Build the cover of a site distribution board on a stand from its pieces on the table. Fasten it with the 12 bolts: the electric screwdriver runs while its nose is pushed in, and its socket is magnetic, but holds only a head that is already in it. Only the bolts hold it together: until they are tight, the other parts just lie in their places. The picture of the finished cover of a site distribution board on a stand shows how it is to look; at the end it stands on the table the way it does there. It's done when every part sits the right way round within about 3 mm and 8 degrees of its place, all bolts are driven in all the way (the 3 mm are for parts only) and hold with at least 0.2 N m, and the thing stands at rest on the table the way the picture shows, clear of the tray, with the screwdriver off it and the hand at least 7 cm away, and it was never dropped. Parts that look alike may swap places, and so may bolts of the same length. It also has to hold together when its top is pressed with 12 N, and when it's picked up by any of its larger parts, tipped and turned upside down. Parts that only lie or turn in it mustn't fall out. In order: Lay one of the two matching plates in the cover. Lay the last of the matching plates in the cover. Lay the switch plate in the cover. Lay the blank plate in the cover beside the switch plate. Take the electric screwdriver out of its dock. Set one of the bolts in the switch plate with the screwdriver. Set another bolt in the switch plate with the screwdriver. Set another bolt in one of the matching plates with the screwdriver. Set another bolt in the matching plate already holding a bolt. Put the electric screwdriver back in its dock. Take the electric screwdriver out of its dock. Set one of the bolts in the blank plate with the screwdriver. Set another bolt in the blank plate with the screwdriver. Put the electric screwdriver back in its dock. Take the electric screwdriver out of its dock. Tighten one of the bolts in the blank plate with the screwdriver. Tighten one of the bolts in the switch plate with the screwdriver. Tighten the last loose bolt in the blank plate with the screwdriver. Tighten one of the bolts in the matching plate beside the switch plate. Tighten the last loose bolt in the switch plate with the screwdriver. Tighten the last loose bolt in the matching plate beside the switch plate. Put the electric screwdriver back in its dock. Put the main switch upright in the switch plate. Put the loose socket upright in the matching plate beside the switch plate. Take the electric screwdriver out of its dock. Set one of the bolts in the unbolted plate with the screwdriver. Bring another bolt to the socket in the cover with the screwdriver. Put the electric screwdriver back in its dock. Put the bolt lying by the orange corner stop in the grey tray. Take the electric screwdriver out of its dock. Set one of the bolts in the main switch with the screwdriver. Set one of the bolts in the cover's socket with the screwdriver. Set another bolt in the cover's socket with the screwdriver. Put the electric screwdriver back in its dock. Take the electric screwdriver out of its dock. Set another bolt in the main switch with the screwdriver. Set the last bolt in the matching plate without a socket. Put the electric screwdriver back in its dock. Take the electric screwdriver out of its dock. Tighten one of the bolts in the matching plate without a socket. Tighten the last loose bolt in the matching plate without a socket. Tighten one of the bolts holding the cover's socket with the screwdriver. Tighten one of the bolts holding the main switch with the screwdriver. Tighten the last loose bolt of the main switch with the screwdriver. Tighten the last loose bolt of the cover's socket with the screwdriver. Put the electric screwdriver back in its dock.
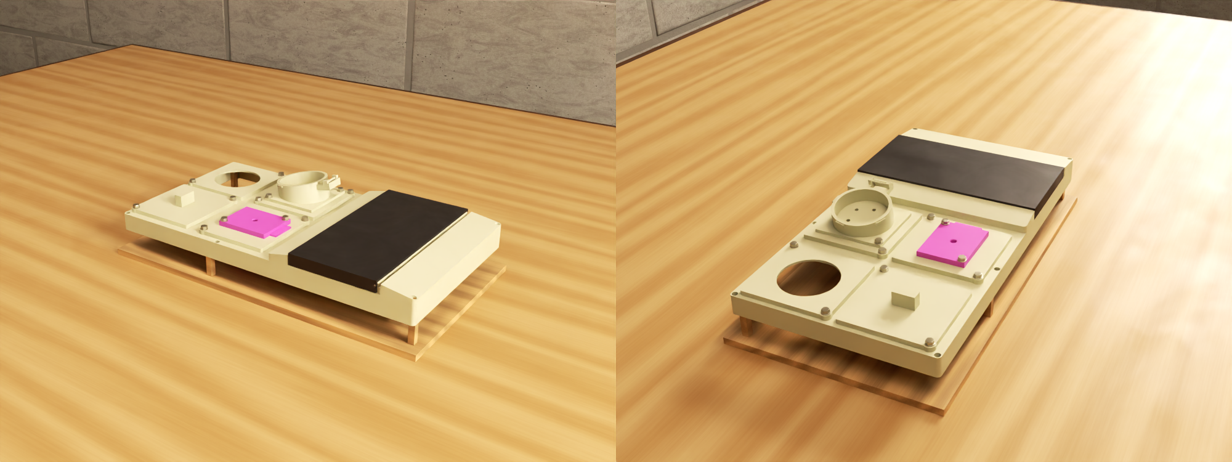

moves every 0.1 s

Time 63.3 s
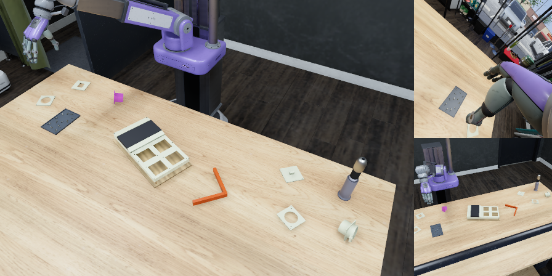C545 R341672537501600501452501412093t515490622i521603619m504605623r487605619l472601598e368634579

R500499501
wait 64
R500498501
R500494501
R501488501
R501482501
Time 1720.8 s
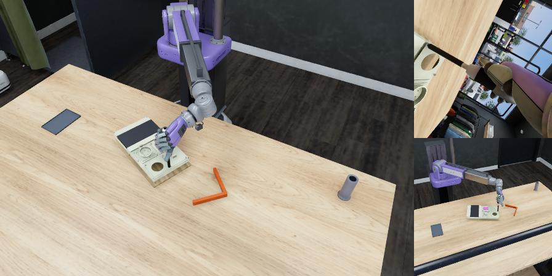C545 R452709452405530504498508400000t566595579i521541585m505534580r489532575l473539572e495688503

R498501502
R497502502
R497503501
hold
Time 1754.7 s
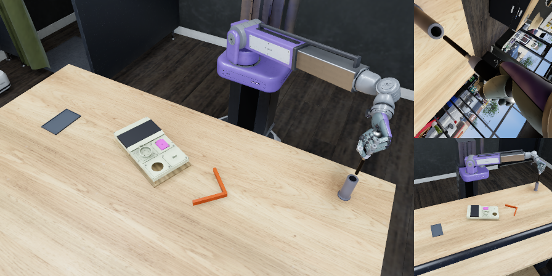C545 R617686422413529459549532419000t534566601i519532576m506528574r492526570l482529564e632663485

R499496501
Ri500497478
R500498501l503502499
Rm500501500
hold
Ri501497478
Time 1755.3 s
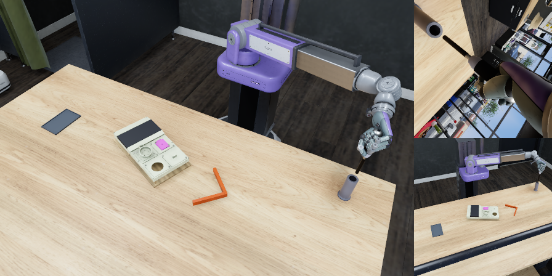C545 R617685422413529459549532419000t534566601i519532575m506529574r492526570l482529564e632663485

Rt498505498
R499499501501500499500l502501499
hold
hold
Ri500498477
Rt498506496m500499499
Rl503500500
hold
Ri501498477
hold
Rt498506496
Rl501500499
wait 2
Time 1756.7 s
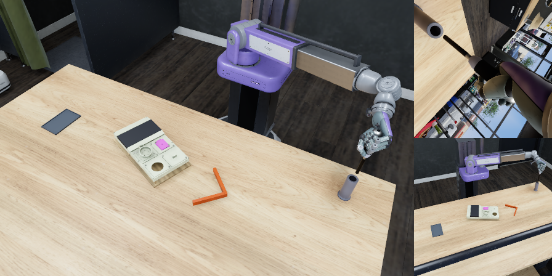C545 R617685422413529460549532419000t535565602i519532575m506529574r492526570l481528564e632663485

Rl501500500
hold
Ri500499477
hold
Rm500501500
hold
hold
hold
hold
hold
Rt497505497m500499499
hold
hold
Ri501499477
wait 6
Rt498504497
hold
R499497501
R497495500
R490494499500501499500t499504498
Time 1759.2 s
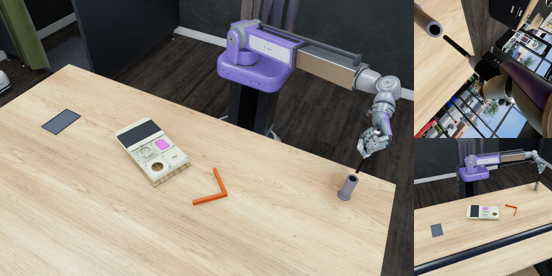C545 R616685422413529460549532419000t534566601i519532575m506529574r492526570l481528565e632662484

R483494498501502499500
R473495495502503500500
R465496493502504500500
R456497491502506499500
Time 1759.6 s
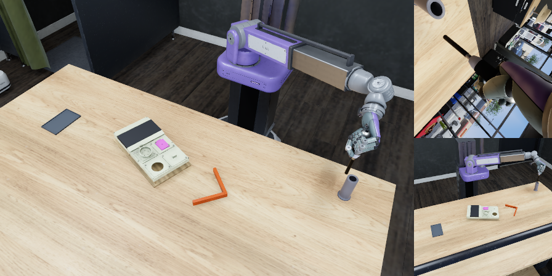C545 R603683419411530465545534417000t535565601i519532575m506529574r492526570l481528565e624660481

R451498491502507499500
R448498492502508499500m500500499
R447498493502508499500
R447499495502507499500
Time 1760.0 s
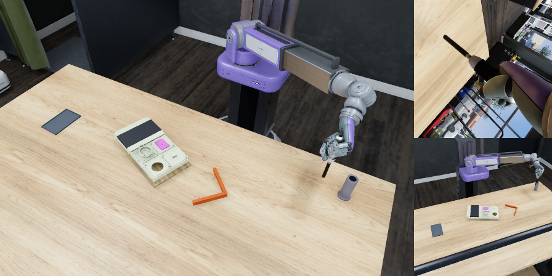C545 R581683416408532476535536414000t535565601i519532575m506529574r492526570l481528565e609659474

R446500497502507499500t499504498
R446500499501508499500
R447499501501508499500
R447499502502507499500
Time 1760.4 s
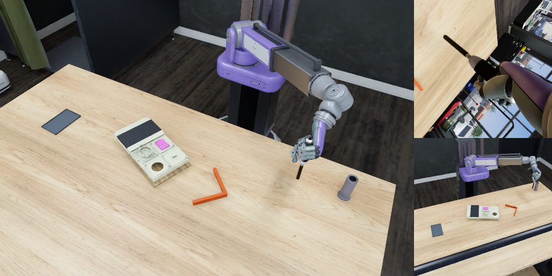C545 R558684416407534487526538411000t535565602i519532575m506529574r492526570l481528565e592659470

R447499503502507498500
R449498504502508498500i500499477
R449496505501508499500
R449497507501507499500
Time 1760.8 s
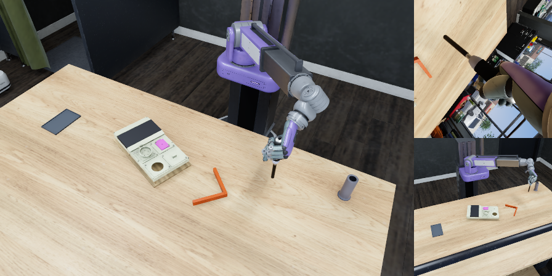C545 R536684417406535498517539410000t535565602i519532575m506529574r492526570l481528565e575657467

R447499509502507499500
R448500510502507498500m500501500
R448500511501508498500
R449501513501508499500
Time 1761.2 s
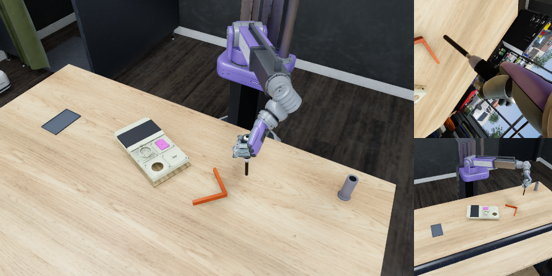C545 R513685422408537509508541409000t535565602i519532575m506529574r492526570l481528565e557657466

R450503514501507499500
R451504516501507498500
R451505518501507498500m500499500
R452508519502508498500
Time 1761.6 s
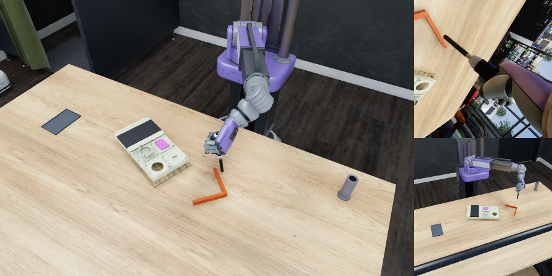C545 R492687429410539519499543410000t535565602i519532574m506529574r492526570l481528565e540658468

R454511519502508498500
R455511520501507498500
R455511521500507498500
R455510522501507498500
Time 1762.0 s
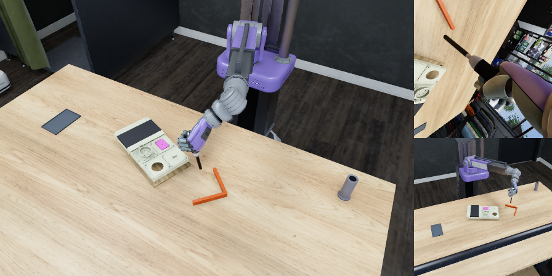C545 R473693437413540530490545411000t535565602i519532574m506529574r492526570l481528565e524662470

R456511523501507499500
R460511521501506499500
R464510517500505499500
R471508513500503499500
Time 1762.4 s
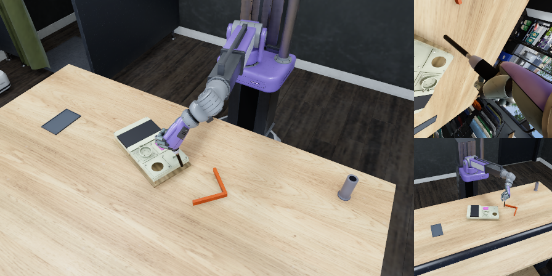C545 R456698445417541538483546413000t535565602i519532574m506529574r492526570l481528565e509666474

R479507509500502499500
R488505505
R494503503
R498501502
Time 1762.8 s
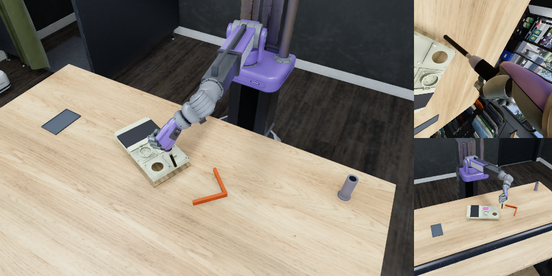C545 R452701447417541539482546413000t535565602i519532574m506529574r492526570l481528565e504668475

hold
hold
hold
hold
Rt499505498
hold
hold
hold
Ri499499477
hold
hold
Ri500499477
Rt499504497
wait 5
R497499504
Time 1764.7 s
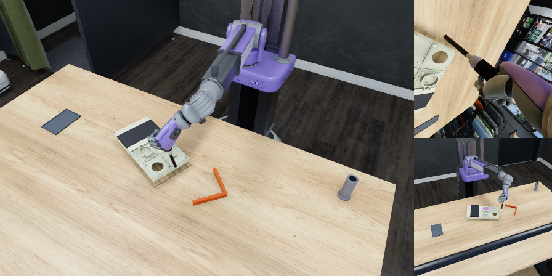C545 R452701447417541539482546413000t536566602i519531574m505529574r492526570l481528565e504668475

R493499507
R487501512
R483504515t498504498
R484509514
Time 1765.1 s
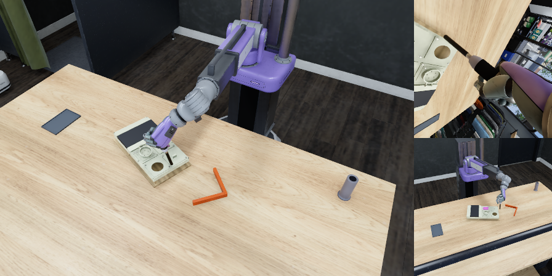C545 R447702451417541539482546413000t536566602i519531574m505529574r492526570l481528565e499670479

R490512509
R495511505t498503498i501499477
R498508502
hold
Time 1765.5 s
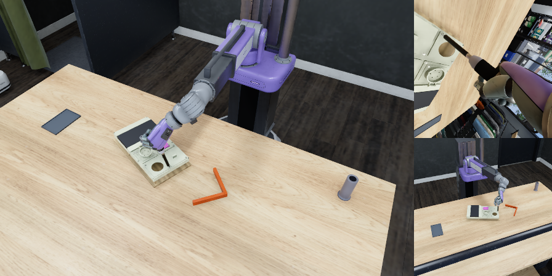C545 R444708453417541539482546413000t536565602i519531574m505529574r492526570l481528565e497674481

R500500501
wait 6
Ri500499477
hold
Rt499503498
hold
hold
hold
R499499499501500499500
R499500499
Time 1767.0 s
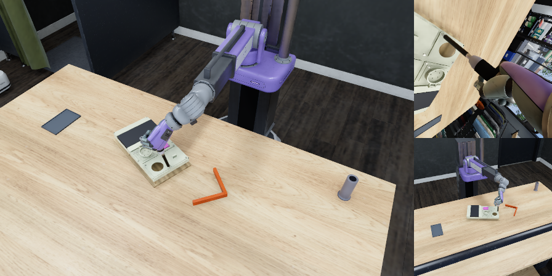C545 R444708453417541539483547414000t536565601i519531574m505529574r492526570l481528565e497674480

R500501500
hold
R500500501
R500500501
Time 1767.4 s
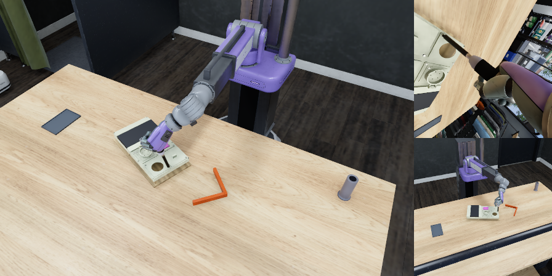C545 R444709452417541539483548414000t536565601i519531574m505529574r492526570l481528565e497675480

R500500501
hold
hold
R500499502
